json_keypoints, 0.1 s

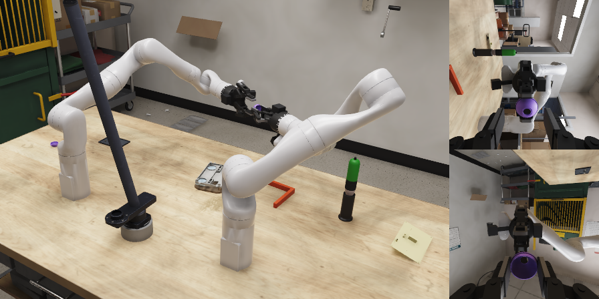R 530 -142 273, 42 91 0, -91 42 0, 34. L 564 -83 270, -42 -91 0, 0 0 100, 50. Camera -912 -861 917, 77 46 -45, 52 -85 2
{"right": {"points": [479.7, -251.0, 272.9, 554.6, -153.5, 272.8, 505.8, -130.9, 272.9]}, "left": {"points": [614.7, 25.8, 269.5, 564.1, -83.0, 304.5, 564.0, -83.0, 234.6]}}

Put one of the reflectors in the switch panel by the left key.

{"right": {"points": [479.7, -251.0, 272.9, 550.5, -151.5, 272.9, 509.9, -132.7, 272.9]}, "left": {"points": [612.7, 23.8, 270.0, 562.1, -85.0, 305.0, 562.0, -85.0, 235.1]}}
